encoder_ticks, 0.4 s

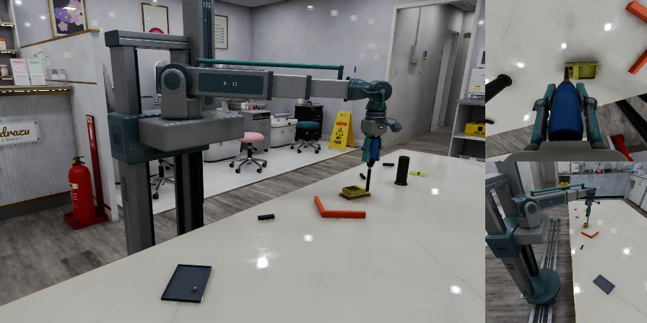R joints -42 87 103 107 0 -87 61, 550 447 142, 0 1 -100, -33 -94 -1, 36. Torso joints 671. Base. Camera 1033 -630 425, -70 66 -27, 69 73 0
1574,3042,103,107,2050,1056,2743,36,671,0,0,2048

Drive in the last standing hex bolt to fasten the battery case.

1575,3046,104,107,2049,1051,2743,19,671,0,0,2048
